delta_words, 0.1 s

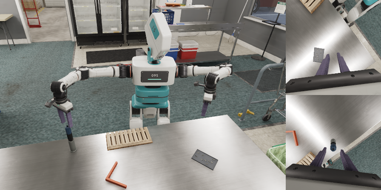R -444 795 872, -1 100 0, -83 0 55, 59. L 422 772 978, 0 100 1, 33 -1 95, 32. Base. Camera 1035, 2 55 83, 100 -3 0

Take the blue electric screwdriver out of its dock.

R down 19 near 1 ccw 3 close 7 L right 0 B500500500
